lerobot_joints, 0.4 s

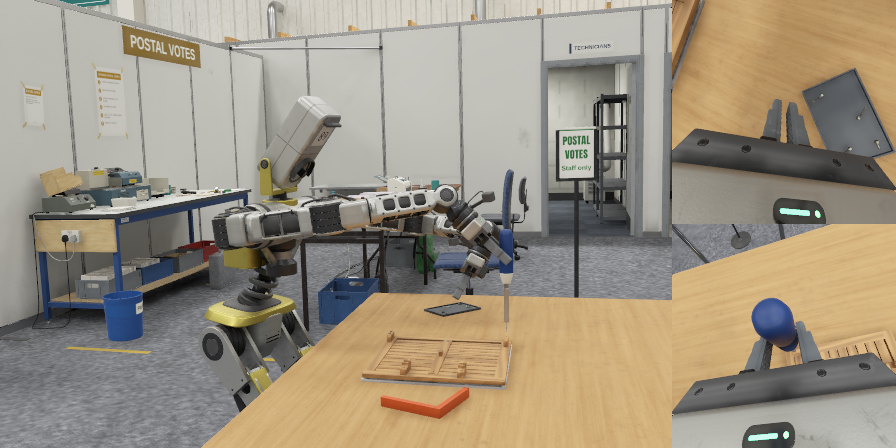R joints 98 -2 -89 41 -109 56 -147, 708 36 233, 69 21 -70, 29 -96 0, 33. L joints 75 51 -77 69 -66 96 -136, 464 280 70, -30 -47 -83, -48 82 -29, 9. Torso joints 313. Base. Camera 1326 -1593 529, -56 82 -12, 83 56 -4
{"right_j1.pos": 97.6, "right_j2.pos": -2.3, "right_j3.pos": -88.9, "right_j4.pos": 41.0, "right_j5.pos": -108.7, "right_j6.pos": 55.7, "right_j7.pos": -146.8, "right_grip.pos": 30, "left_j1.pos": 74.5, "left_j2.pos": 51.5, "left_j3.pos": -76.7, "left_j4.pos": 69.2, "left_j5.pos": -66.3, "left_j6.pos": 96.4, "left_j7.pos": -135.9, "left_grip.pos": 8, "t1.pos": 313.5, "forward.pos": 0.0, "left.pos": 0.0, "turn_left.pos": 0.0}

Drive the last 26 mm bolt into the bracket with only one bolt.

{"right_j1.pos": 97.7, "right_j2.pos": -2.3, "right_j3.pos": -88.9, "right_j4.pos": 41.3, "right_j5.pos": -108.8, "right_j6.pos": 55.8, "right_j7.pos": -146.5, "right_grip.pos": 21, "left_j1.pos": 76.5, "left_j2.pos": 56.7, "left_j3.pos": -78.4, "left_j4.pos": 76.5, "left_j5.pos": -78.2, "left_j6.pos": 95.0, "left_j7.pos": -145.9, "left_grip.pos": 9, "t1.pos": 313.6, "forward.pos": -0.1, "left.pos": 0.0, "turn_left.pos": 0.0}
